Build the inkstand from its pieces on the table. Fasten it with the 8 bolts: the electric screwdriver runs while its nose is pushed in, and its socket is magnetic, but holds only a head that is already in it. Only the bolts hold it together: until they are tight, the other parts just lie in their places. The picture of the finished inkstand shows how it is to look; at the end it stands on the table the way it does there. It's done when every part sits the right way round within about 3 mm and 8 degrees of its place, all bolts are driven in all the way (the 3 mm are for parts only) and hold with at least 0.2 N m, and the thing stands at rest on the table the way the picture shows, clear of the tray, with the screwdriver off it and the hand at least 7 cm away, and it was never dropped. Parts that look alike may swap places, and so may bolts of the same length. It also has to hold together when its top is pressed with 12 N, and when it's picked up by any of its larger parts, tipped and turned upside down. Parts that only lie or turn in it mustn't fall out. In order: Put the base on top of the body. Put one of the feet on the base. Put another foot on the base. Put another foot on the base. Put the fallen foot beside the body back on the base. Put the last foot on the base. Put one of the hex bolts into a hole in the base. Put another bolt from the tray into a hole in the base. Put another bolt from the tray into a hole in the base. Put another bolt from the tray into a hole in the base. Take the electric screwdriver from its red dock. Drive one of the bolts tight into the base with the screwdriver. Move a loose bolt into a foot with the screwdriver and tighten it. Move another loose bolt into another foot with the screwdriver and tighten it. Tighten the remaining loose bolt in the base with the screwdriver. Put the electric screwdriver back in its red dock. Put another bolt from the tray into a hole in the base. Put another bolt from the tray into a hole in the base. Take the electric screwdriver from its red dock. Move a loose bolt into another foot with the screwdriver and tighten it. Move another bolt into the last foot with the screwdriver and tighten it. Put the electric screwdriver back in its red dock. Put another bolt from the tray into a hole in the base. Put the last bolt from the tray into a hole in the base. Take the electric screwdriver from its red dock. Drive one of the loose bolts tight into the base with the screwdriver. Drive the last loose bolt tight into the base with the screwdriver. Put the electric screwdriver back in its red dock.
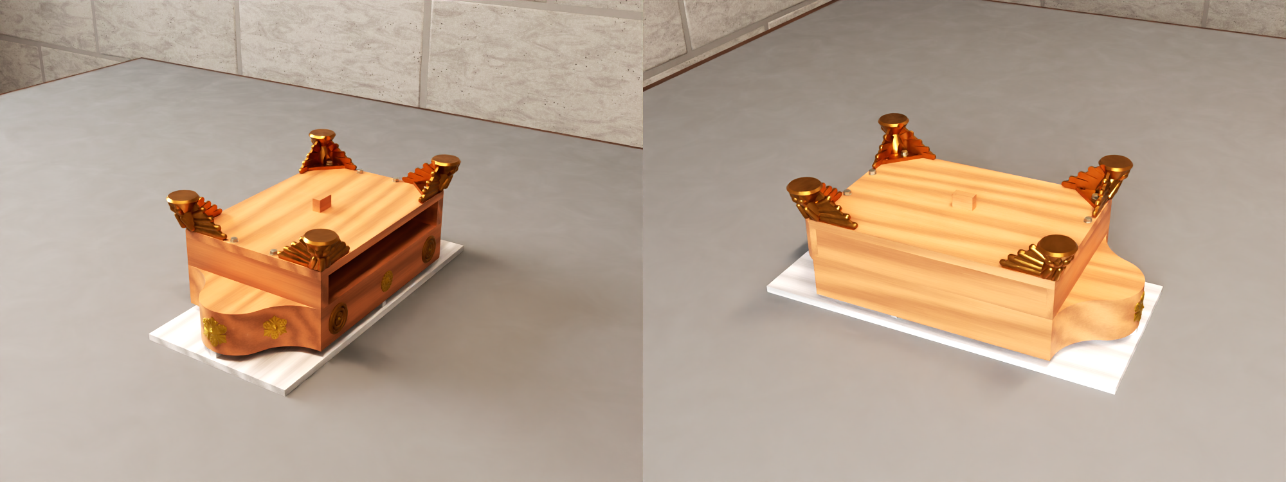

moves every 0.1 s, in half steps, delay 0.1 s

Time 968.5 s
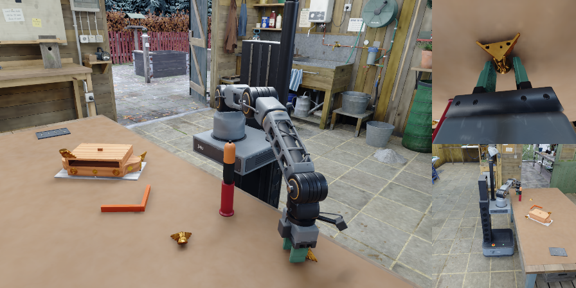C523 R553636397497600500515500401035e534556474

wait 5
R498500499501500498497
R498500499501500498496
R499500502500500500509
hold
R500500500500500500497
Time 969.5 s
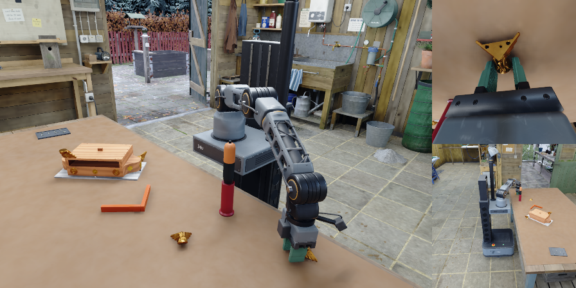C523 R553636397498600500515500401031e534556474

hold
R500500500500500500497
hold
hold
R500500500500500500497
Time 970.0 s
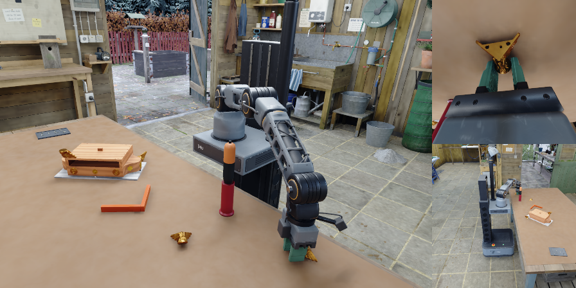C523 R553636397498600500515500401031e534556474

R500500500500500500497
hold
hold
R500498500500500500509
R500498500500500500497
R500500500500500500497
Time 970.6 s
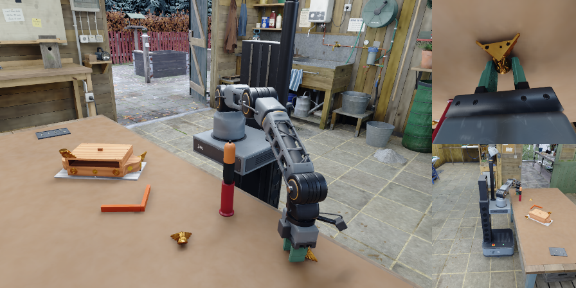C523 R553636397498600500515501401030e534556474

hold
R500500500
R500498500500500500509
R500498500500500500497
hold
hold
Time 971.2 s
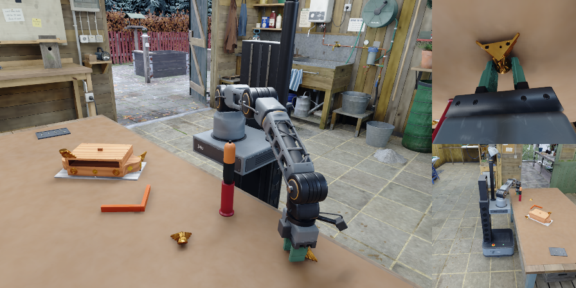C523 R553636397498600500515501401029e534556474

hold
hold
hold
hold
R500500500500500500496
R500500500500500500509
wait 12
R500498500
R500492500
R502484501
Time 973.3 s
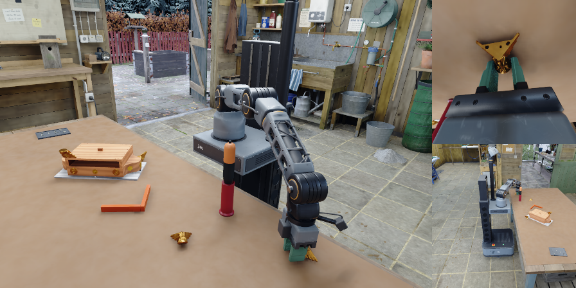C523 R553636397498600500515501401028e534556474

R503474499
R504470500
R504468500
R503472502
R503476499
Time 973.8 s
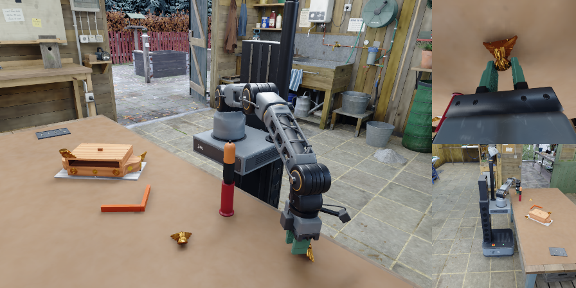C523 R554629397498600500515500401028e535552475

R502486501
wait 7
R500498500500500500490
hold
hold
hold
hold
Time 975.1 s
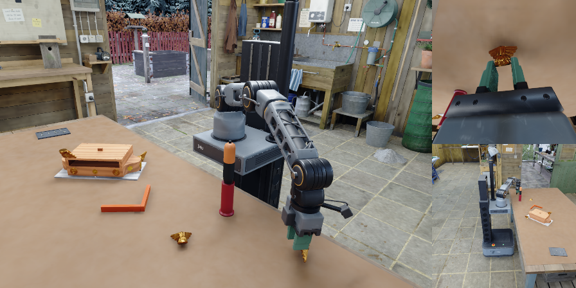C523 R554627397498600500515501401027e535551475

hold
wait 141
R500498500
R499494502
R491488504499502502500
R476480509501506505500
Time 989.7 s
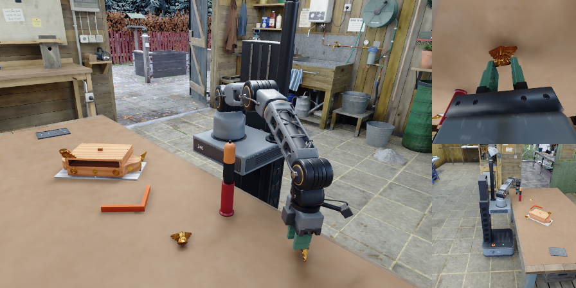C523 R553626397497600500515501401027e534550475

R456476518504510509500
R433476525505516515500
R415476533506520520500
R399476540509522524500
R392476544509524524500
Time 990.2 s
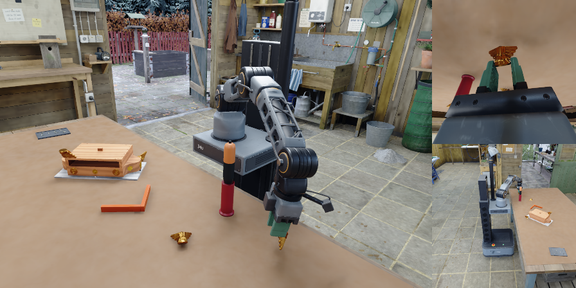C523 R536620404483598506500506400027e529539478

R386478546509524524500
R386478546509524524500
R387476544509522524500
R389476545509522524500
R389476545507522523500
